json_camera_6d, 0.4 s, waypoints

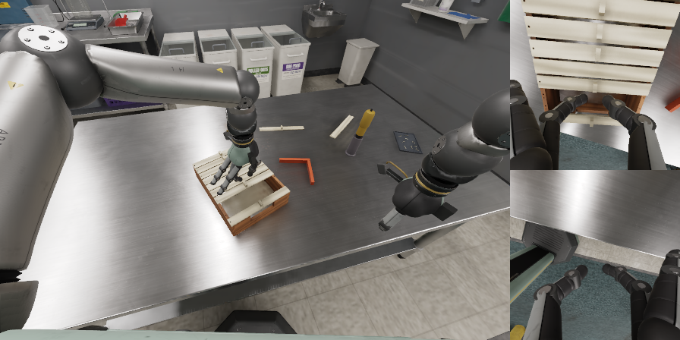R 330 125 489, 0 66 75, 83 -42 36, 22, tips 0 -20 145, 23 101 130, 0 19 146, -23 102 129. L -33 17 664, 0 66 75, 83 -42 37, 21, tips 0 20 145, 23 -103 129, 0 -19 147, -23 -103 129. Base. Camera 644, 0 -66 -75
{"right": {"position": [0.330, 0.125, 0.489], "rotation": [-0.554, -0.626, 0.549, 0.832, -0.418, 0.364], "gripper": 0.022, "thumb": [0.000, -0.020, 0.145], "index": [0.023, 0.101, 0.130], "middle": [0.000, 0.019, 0.146], "ring": [-0.023, 0.102, 0.129]}, "left": {"position": [-0.033, 0.017, 0.664], "rotation": [-0.560, -0.621, 0.549, 0.829, -0.420, 0.370], "gripper": 0.021, "thumb": [0.000, 0.020, 0.145], "index": [0.023, -0.103, 0.129], "middle": [0.000, -0.019, 0.147], "ring": [-0.023, -0.103, 0.129]}, "base": [0.000, 0.000, 0.000]}

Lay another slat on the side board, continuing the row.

{"right": {"position": [0.330, 0.125, 0.489], "rotation": [-0.554, -0.622, 0.554, 0.833, -0.412, 0.371], "gripper": 0.021, "thumb": [0.000, -0.020, 0.145], "index": [0.023, 0.102, 0.130], "middle": [0.000, 0.019, 0.146], "ring": [-0.023, 0.102, 0.129]}, "left": {"position": [-0.033, 0.018, 0.664], "rotation": [-0.556, -0.623, 0.550, 0.831, -0.421, 0.363], "gripper": 0.022, "thumb": [0.000, 0.020, 0.145], "index": [0.023, -0.103, 0.129], "middle": [0.000, -0.019, 0.147], "ring": [-0.023, -0.103, 0.130]}, "base": [-0.001, -0.005, 0.017]}
